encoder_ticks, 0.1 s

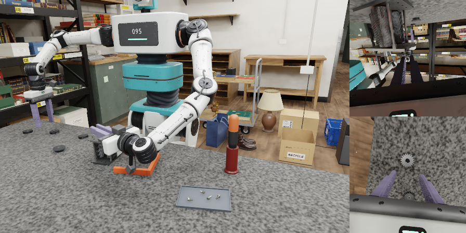R joints 83 86 -108 109 -99 66 -74, 346 -446 55, 0 0 -100, 98 17 0, 70. L joints 48 24 -67 47 152 -84 70, 465 18 135, -25 -97 2, 97 -25 -5, 12. Torso joints 384. Base. Camera 1063 647 451, -84 -44 -32, -45 89 -3
2993,3022,814,3293,917,2803,1204,70,2590,2320,1290,2578,3778,1088,2841,12,384,0,0,2048

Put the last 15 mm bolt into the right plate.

2992,3021,813,3293,917,2802,1204,70,2592,2389,1342,2653,3678,1099,2996,15,385,0,0,2048
